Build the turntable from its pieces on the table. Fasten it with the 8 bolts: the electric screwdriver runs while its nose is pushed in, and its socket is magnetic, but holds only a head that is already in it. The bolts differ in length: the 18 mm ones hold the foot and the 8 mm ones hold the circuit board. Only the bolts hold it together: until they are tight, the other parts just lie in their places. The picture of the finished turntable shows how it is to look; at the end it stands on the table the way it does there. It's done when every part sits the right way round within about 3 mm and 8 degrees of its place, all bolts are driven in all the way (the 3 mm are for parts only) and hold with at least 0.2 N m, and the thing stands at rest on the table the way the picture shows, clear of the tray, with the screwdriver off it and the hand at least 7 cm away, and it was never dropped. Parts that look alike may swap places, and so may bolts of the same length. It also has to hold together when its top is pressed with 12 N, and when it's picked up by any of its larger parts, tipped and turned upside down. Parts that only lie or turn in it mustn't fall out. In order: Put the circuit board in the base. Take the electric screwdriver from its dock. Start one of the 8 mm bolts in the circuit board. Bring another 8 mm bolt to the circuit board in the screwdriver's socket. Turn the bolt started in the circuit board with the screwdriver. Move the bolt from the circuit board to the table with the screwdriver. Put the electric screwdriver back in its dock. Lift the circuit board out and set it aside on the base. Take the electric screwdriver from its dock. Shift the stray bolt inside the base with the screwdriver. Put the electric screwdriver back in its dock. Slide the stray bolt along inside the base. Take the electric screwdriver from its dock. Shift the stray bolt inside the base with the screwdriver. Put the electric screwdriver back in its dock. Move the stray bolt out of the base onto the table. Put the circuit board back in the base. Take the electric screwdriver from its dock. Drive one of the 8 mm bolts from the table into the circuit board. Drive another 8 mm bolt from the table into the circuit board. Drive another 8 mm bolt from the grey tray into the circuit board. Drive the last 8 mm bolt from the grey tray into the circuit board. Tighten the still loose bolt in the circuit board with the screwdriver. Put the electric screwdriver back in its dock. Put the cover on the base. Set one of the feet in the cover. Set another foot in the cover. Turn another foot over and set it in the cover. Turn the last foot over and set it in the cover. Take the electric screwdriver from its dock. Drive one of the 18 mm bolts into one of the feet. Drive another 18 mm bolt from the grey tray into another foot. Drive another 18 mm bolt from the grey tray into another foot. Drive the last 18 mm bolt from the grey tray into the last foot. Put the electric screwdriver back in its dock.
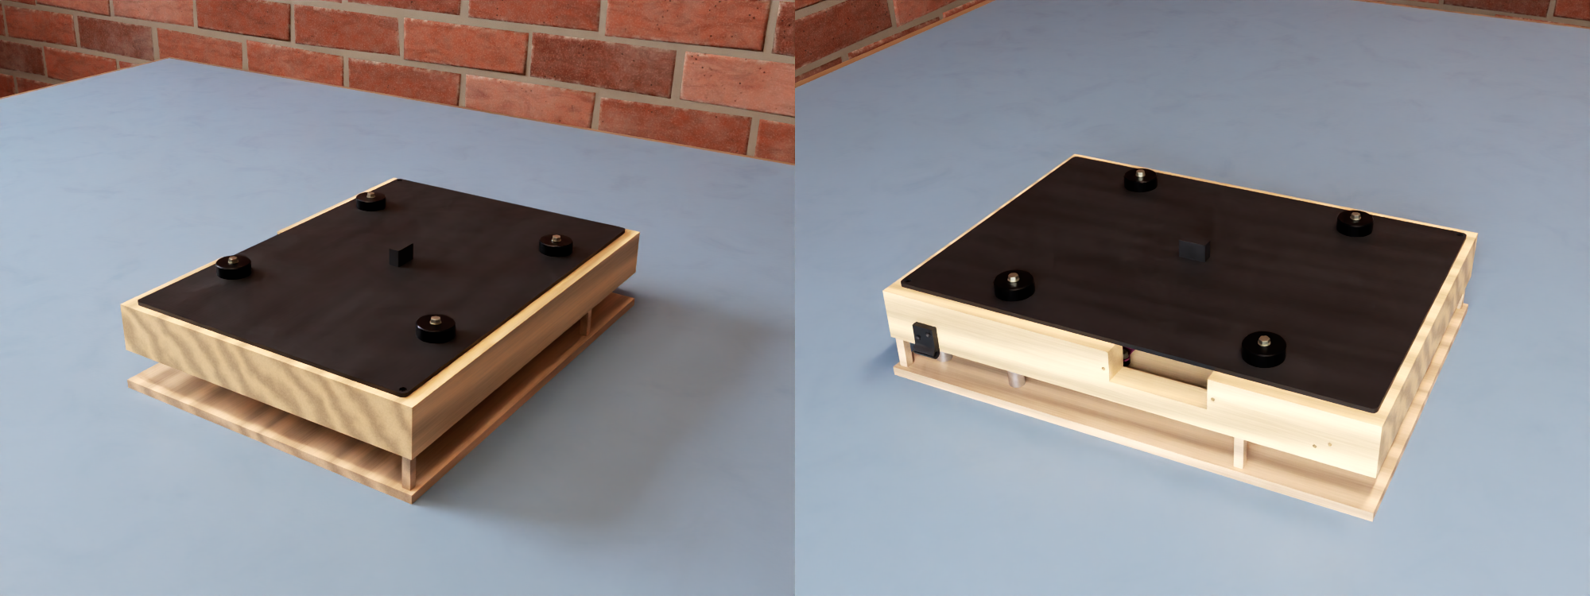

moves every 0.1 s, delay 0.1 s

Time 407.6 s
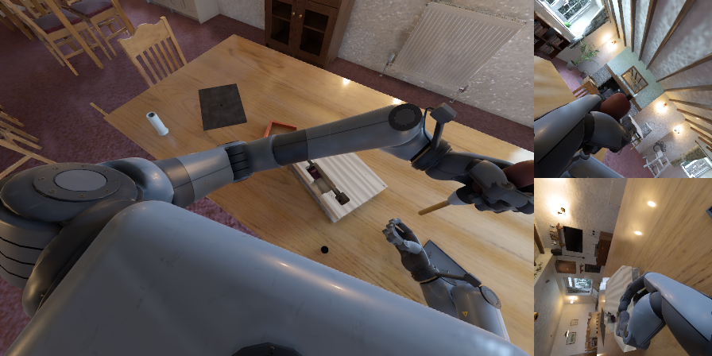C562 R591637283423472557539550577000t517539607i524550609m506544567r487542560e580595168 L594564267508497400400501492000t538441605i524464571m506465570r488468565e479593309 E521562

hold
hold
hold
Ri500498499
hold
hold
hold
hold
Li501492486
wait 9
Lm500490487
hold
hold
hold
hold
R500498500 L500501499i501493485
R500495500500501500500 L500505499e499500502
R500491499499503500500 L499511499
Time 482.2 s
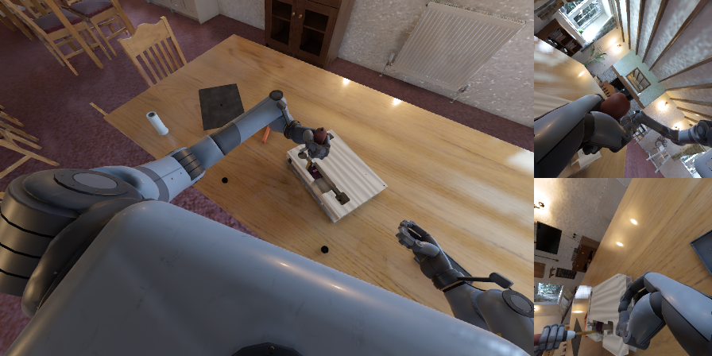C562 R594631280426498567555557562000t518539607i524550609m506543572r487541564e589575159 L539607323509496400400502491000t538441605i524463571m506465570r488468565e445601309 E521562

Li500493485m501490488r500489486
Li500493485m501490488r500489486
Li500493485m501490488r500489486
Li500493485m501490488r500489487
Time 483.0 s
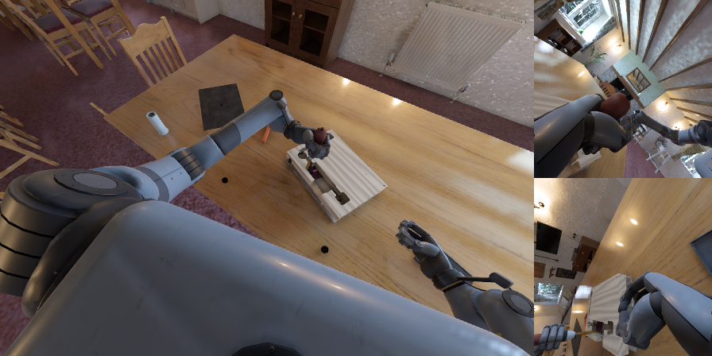C562 R594631280426498567555557562000t518539607i524550609m506543572r487541564e589575159 L539607323509496400400502491000t538441605i524463571m506465570r488468565e445601309 E521562

Li500493485m501490488r500489486
Li500493485m501490488r500489486
Li500493485m501490488r500489487
Li500493485m501490488r500489487
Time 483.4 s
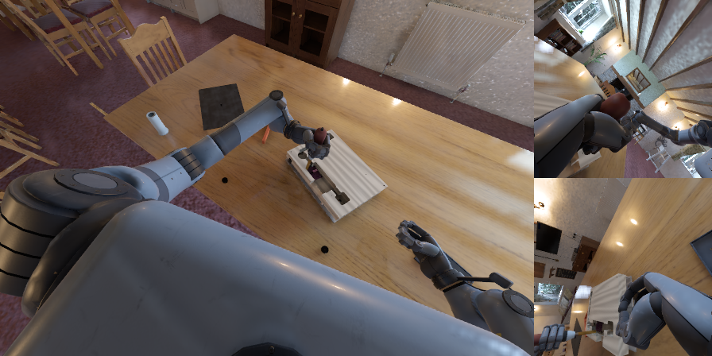C562 R594631280426498567555557562000t518539607i524550609m506543572r487541564e589575159 L539607323509496400400502491000t538441605i524463571m506465570r488468565e445601309 E521562

Li500493485m501490488r500489486
Li500493485m501490488r500489486
Li500493485m501490488r500489486
Li500493485m501490488r500489486
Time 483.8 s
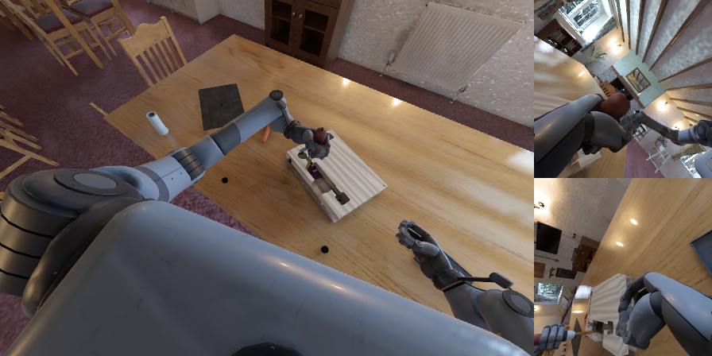C562 R594631280426498567555557562000t518539607i524550609m506543572r487541564e589575159 L539607323509496400400502491000t538441605i524463571m506465570r488468565e445601309 E521562

Li500493485m501490488r500489486
Li500493485m501490488r500489487
Li500493485m501490488r500489487
Li500493485m501490488r500489486
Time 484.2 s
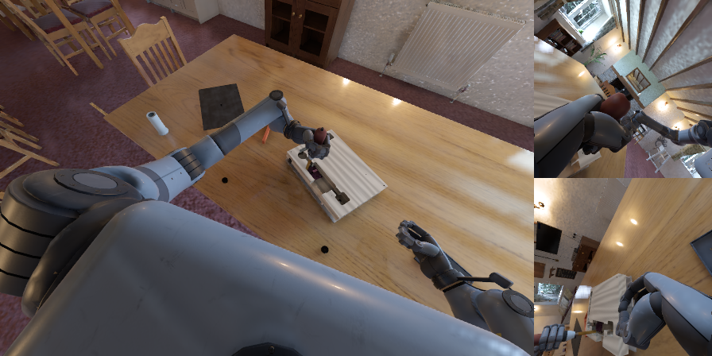C562 R594631280426498567555557562000t518539607i524550609m506543572r487541564e589575159 L539607323509496400400502491000t538441605i524463571m506465570r488468565e445601309 E521562

Li500493485m501490488r500489486
Li500493485m501490488r500489486
Li500493485m501490488r500489486
Li500493485m501490488r500489486
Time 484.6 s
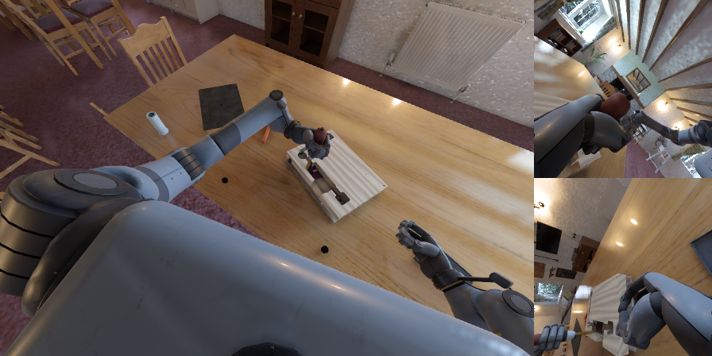C562 R594631280426498567555557562000t518539607i524550609m506543572r487541564e589575159 L539607323509496400400502491000t538441605i524463571m506465570r488468565e445601309 E521562

Li500493485m501490488r500489487
Li500493485m501490488r500489487
Li500493485m501490488r500489486
Li500493485m501490488r500489486
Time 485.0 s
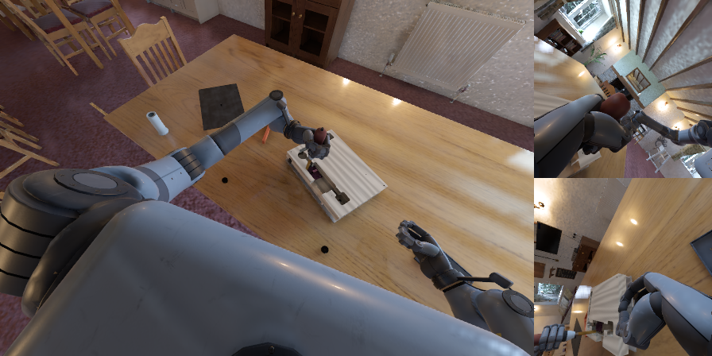C562 R594631280426498567555557562000t518539607i524550609m506543572r487541564e589575159 L539607323509496400400502491000t538441605i524463571m506465570r488468565e445601309 E521562

Li500493485m501490488r500489486
Li500493485m501490488r500489486
Li500493485m501490488r500489486
Li500493485m501490488r500489486
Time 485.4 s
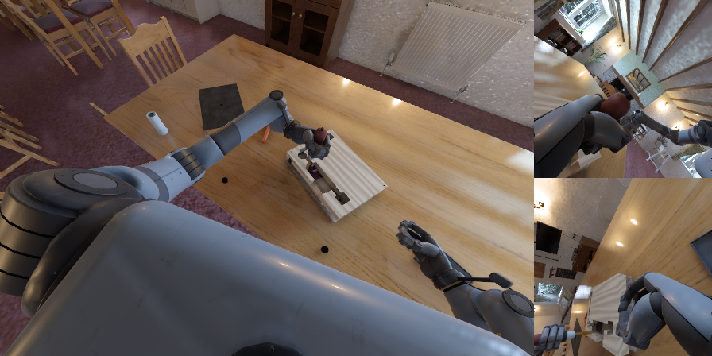C562 R594631280426498567555557562000t518539607i524550609m506543572r487541564e589575159 L539607323509496400400502491000t538441605i524463571m506465570r488468565e445601309 E521562

Li500493485m501490488r500489487
Li500493485m501490488r500489487
Li500493485m501490488r500489486
Li500493485m501490488r500489486
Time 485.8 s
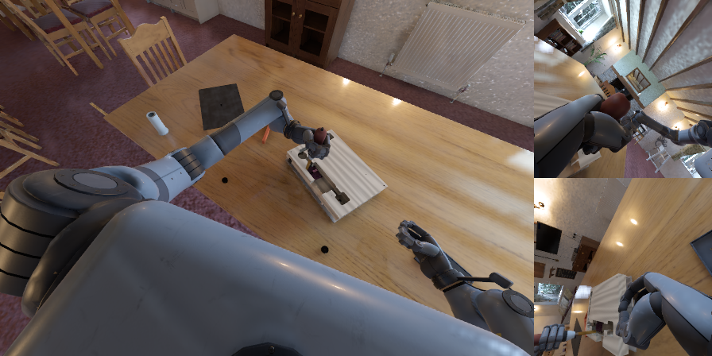C562 R594631280426498567555557562000t518539607i524550609m506543572r487541564e589575159 L539607323509496400400502491000t538441605i524463571m506465570r488468565e445601309 E521562

Li500493485m501490488r500489486
Li500493485m501490488r500489486
Li500493485m501490488r500489486
Li500493485m501490488r500489487
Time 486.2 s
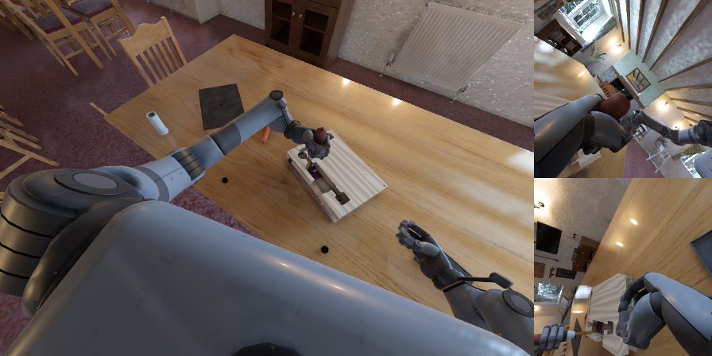C562 R594631280426498567555557562000t518539607i524550609m506543572r487541564e589575159 L539607323509496400400502491000t538441605i524463571m506465570r488468565e445601309 E521562

Li500493485m501490488r500489487
Li500493485m501490488r500489486
Li500493485m501490488r500489486
Li500493485m501490488r500489486
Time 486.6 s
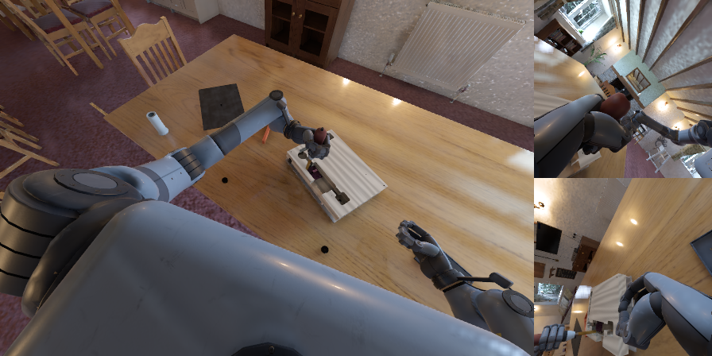C562 R594631280426498567555557562000t518539607i524550609m506543572r487541564e589575159 L539607323509496400400502491000t538441605i524463571m506465570r488468565e445601309 E521562

Li500493485m501490488r500489486
Li500493485m501490488r500489486
Li500493485m501490488r500489487
Li500493485m501490488r500489487
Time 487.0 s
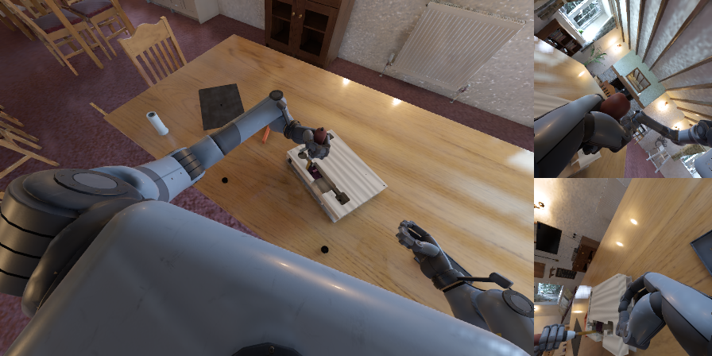C562 R594631280426498567555557562000t518539607i524550609m506543572r487541564e589575159 L539607323509496400400502491000t538441605i524463571m506465570r488468565e445601309 E521562

Li500493485m501490488r500489486
Li500493485m501490488r500489486
Li500493485m501490488r500489486
Li500493485m501490488r500489486
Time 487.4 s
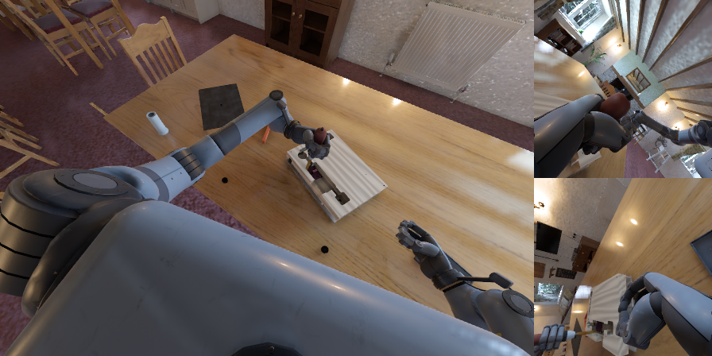C562 R594631280426498567555557562000t518539607i524550609m506543572r487541564e589575159 L539607323509496400400502491000t538441605i524463571m506465570r488468565e445601309 E521562

Li500493485m501490488r500489486
Li500493485m501490488r500489487
Li500493485m501490488r500489487
Li500493485m501490488r500489486
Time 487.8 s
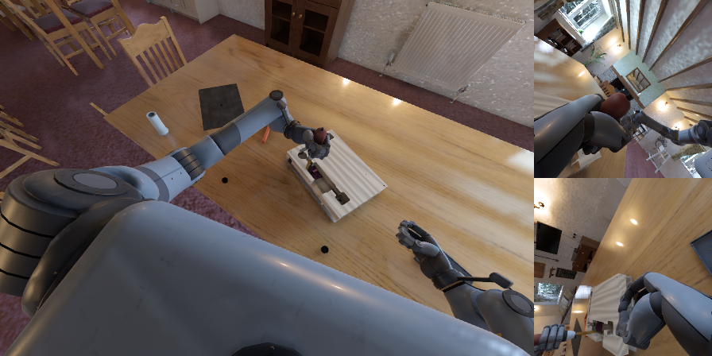C562 R594631280426498567555557562000t518539607i524550609m506543572r487541564e589575159 L539607323509496400400502491000t538441605i524463571m506465570r488468565e445601309 E521562

Li500493485m501490488r500489486
Li500493485m501490488r500489486
Li500493485m501490488r500489486
Li500493485m501490488r500489486
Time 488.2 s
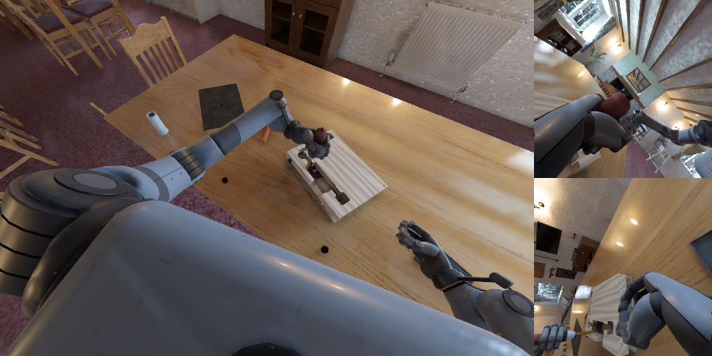C562 R594631280426498567555557562000t518539607i524550609m506543572r487541564e589575159 L539607323509496400400502491000t538441605i524463571m506465570r488468565e445601309 E521562

Li500493485m501490488r500489486
Li500493485m501490488r500489487
Li500493485m501490488r500489487
Li500493485m501490488r500489486
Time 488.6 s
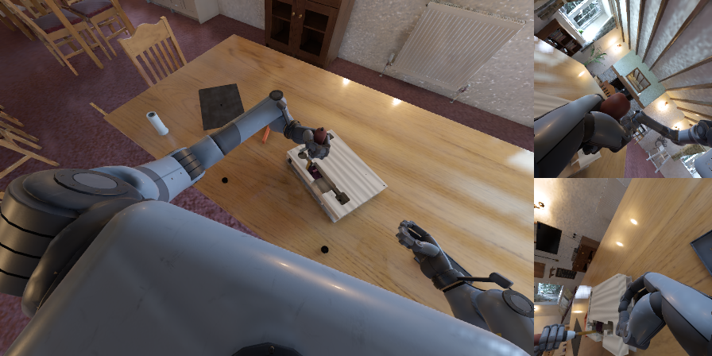C562 R594631280426498567555557562000t518539607i524550609m506543572r487541564e589575159 L539607323509496400400502491000t538441605i524463571m506465570r488468565e445601309 E521562

Li500493485m501490488r500489486
Li500493485m501490488r500489486
Li500493485m501490488r500489486
Li500493485m501490488r500489486
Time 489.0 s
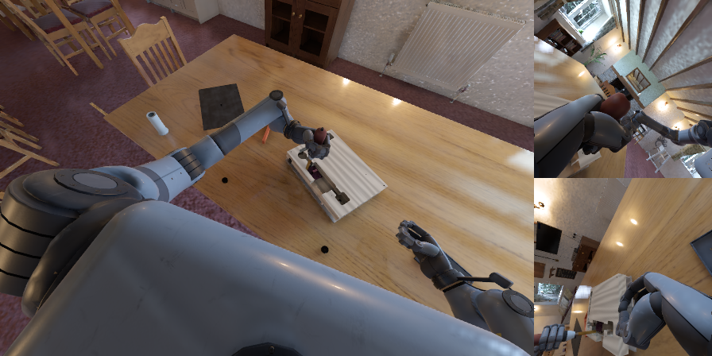C562 R594631280426498567555557562000t518539607i524550609m506543572r487541564e589575159 L539607323509496400400502491000t538441605i524463571m506465570r488468565e445601309 E521562

Li500493485m501490488r500489487
Li500493485m501490488r500489487
Li500493485m501490488r500489486
Li500493485m501490488r500489486
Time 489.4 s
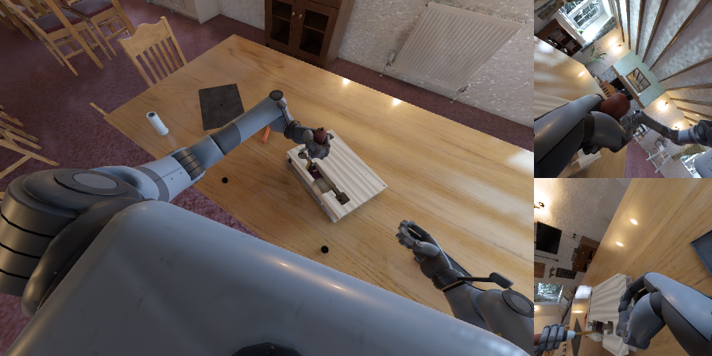C562 R594631280426498567555557562000t518539607i524550609m506543572r487541564e589575159 L539607323509496400400502491000t538441605i524463571m506465570r488468565e445601309 E521562

Li500493485m501490488r500489486
Li500493485m501490488r500489486
Li500493485m501490488r500489486
Li500493485m501490488r500489487
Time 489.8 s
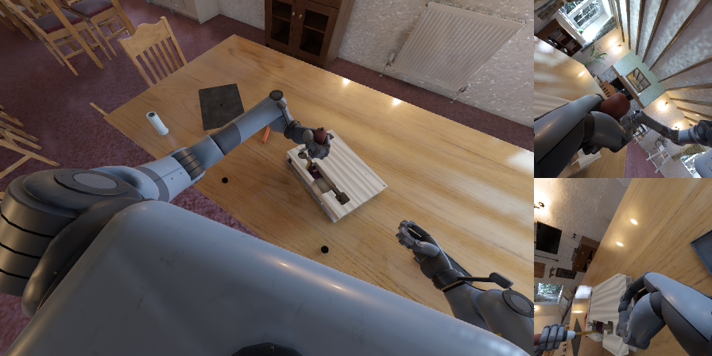C562 R594631280426498567555557562000t518539607i524550609m506543572r487541564e589575159 L539607323509496400400502491000t538441605i524463571m506465570r488468565e445601309 E521562

Li500493485m501490488r500489487
Li500493485m501490488r500489486
Li500493485m501490488r500489486
Li500493485m501490488r500489486
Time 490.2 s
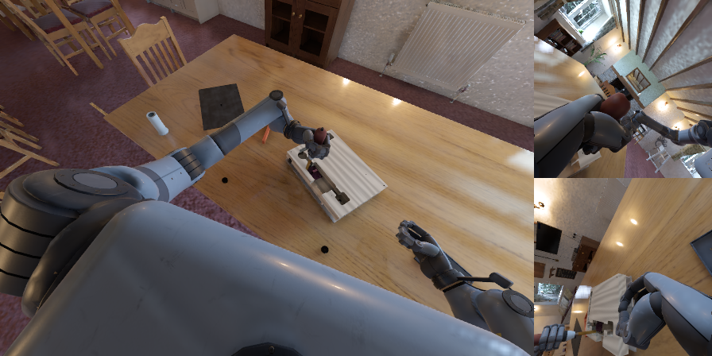C562 R594631280426498567555557562000t518539607i524550609m506543572r487541564e589575159 L539607323509496400400502491000t538441605i524463571m506465570r488468565e445601309 E521562

Li500493485m501490488r500489486
Li500493485m501490488r500489486
Li500493485m501490488r500489487
Li500493485m501490488r500489487
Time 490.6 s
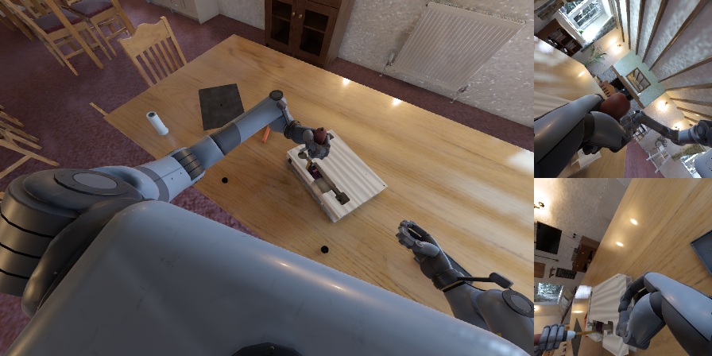C562 R594631280426498567555557562000t518539607i524550609m506543572r487541564e589575159 L539607323509496400400502491000t538441605i524463571m506465570r488468565e445601309 E521562

Li500493485m501490488r500489486
Li500493485m501490488r500489486
Li500493485m501490488r500489486
Li500493485m501490488r500489486
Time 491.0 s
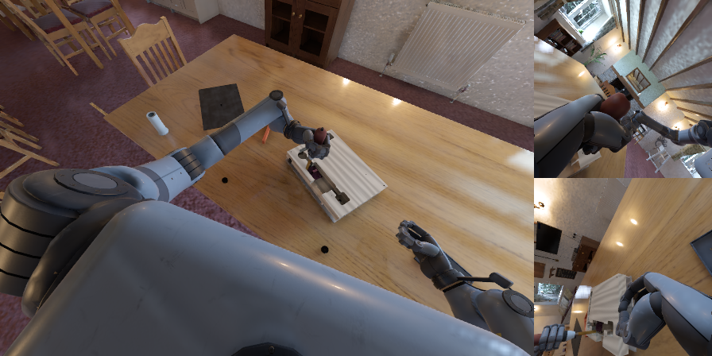C562 R594631280426498567555557562000t518539607i524550609m506543572r487541564e589575159 L539607323509496400400502491000t538441605i524463571m506465570r488468565e445601309 E521562

Li500493485m501490488r500489486
Li500493485m501490488r500489486
Li500493485m501490488r500489487
Li500493485m501490488r500489487
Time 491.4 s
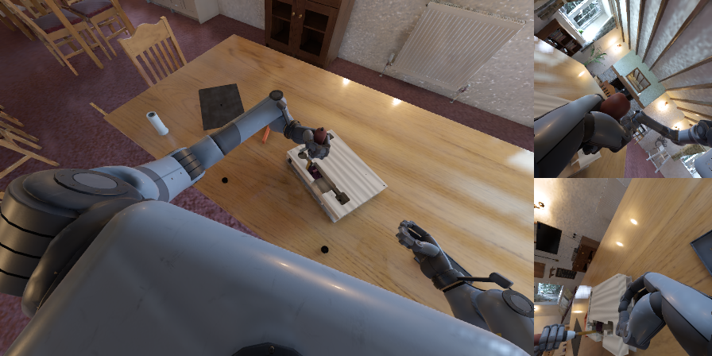C562 R594631280426498567555557562000t518539607i524550609m506543572r487541564e589575159 L539607323509496400400502491000t538441605i524463571m506465570r488468565e445601309 E521562

Li500493485m501490488r500489486
Li500493485m501490488r500489486
Li500493485m501490488r500489486
Li500493485m501490488r500489486
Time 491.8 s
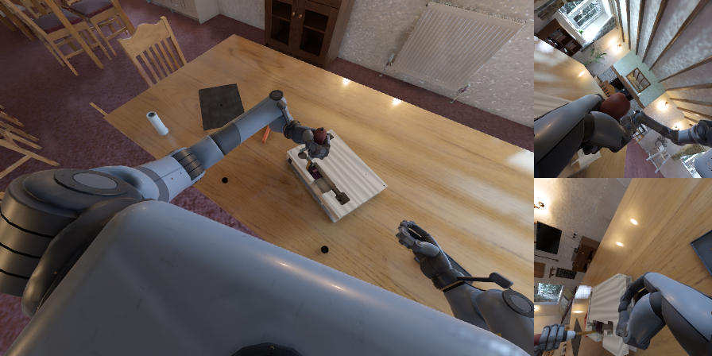C562 R594631280426498567555557562000t518539607i524550609m506543572r487541564e589575159 L539607323509496400400502491000t538441605i524463571m506465570r488468565e445601309 E521562

Li500493485m501490488r500489486
Li500493485m501490488r500489487
Li500493485m501490488r500489487
Li500493485m501490488r500489486
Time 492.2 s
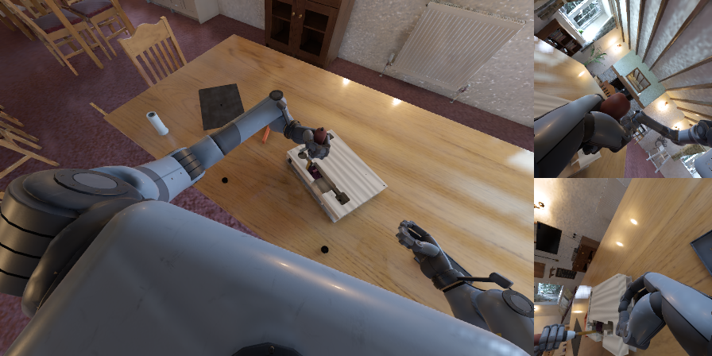C562 R594631280426498567555557562000t518539607i524550609m506543572r487541564e589575159 L539607323509496400400502491000t538441605i524463571m506465570r488468565e445601309 E521562

Li500493485m501490488r500489486
Li500493485m501490488r500489486
Li500493485m501490488r500489486
Li500493485m501490488r500489486
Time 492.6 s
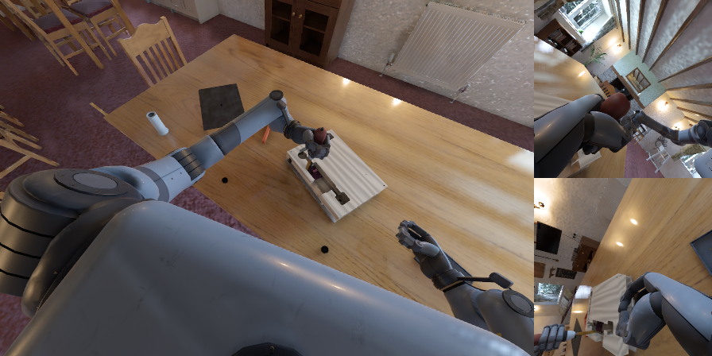C562 R594631280426498567555557562000t518539607i524550609m506543572r487541564e589575159 L539607323509496400400502491000t538441605i524463571m506465570r488468565e445601309 E521562

Li500493485m501490488r500489487
Li500493485m501490488r500489487
Li500493485m501490488r500489486
Li500493485m501490488r500489486
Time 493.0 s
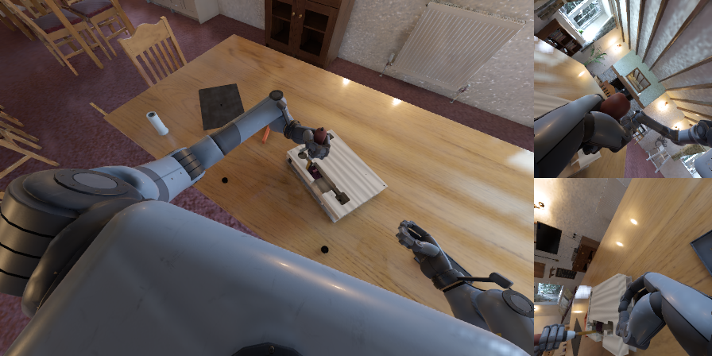C562 R594631280426498567555557562000t518539607i524550609m506543572r487541564e589575159 L539607323509496400400502491000t538441605i524463571m506465570r488468565e445601309 E521562

Li500493485m501490488r500489486
Li500493485m501490488r500489486
Li500493485m501490488r500489486
Li500493485m501490488r500489487
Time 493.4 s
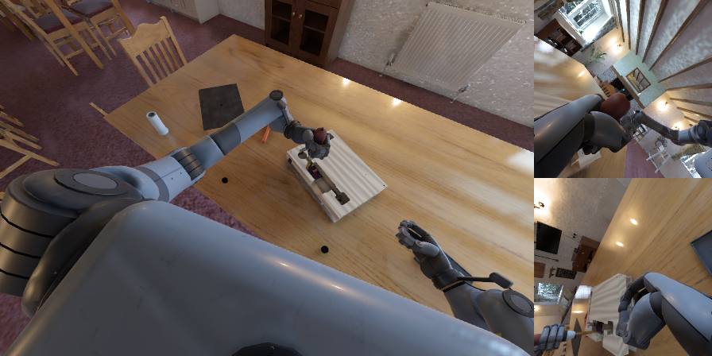C562 R594631280426498567555557562000t518539607i524550609m506543572r487541564e589575159 L539607323509496400400502491000t538441605i524463571m506465570r488468565e445601309 E521562

Li500493485m501490488r500489487
Li500493485m501490488r500489486
Li500493485m501490488r500489486
Li500493485m501490488r500489486
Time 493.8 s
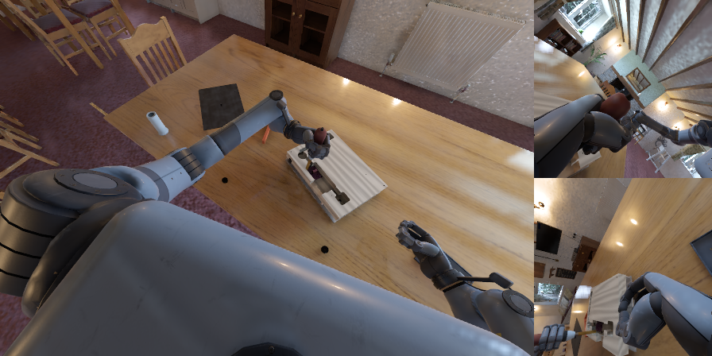C562 R594631280426498567555557562000t518539607i524550609m506543572r487541564e589575159 L539607323509496400400502491000t538441605i524463571m506465570r488468565e445601309 E521562

Li500493485m501490488r500489486
Li500493485m501490488r500489486
Li500493485m501490488r500489487
Li500493485m501490488r500489487
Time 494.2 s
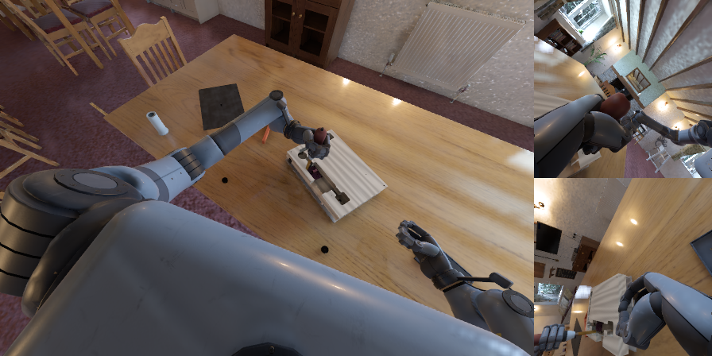C562 R594631280426498567555557562000t518539607i524550609m506543572r487541564e589575159 L539607323509496400400502491000t538441605i524463571m506465570r488468565e445601309 E521562

Li500493485m501490488r500489486
Li500493485m501490488r500489486
Li500493485m501490488r500489486
Li500493485m501490488r500489486
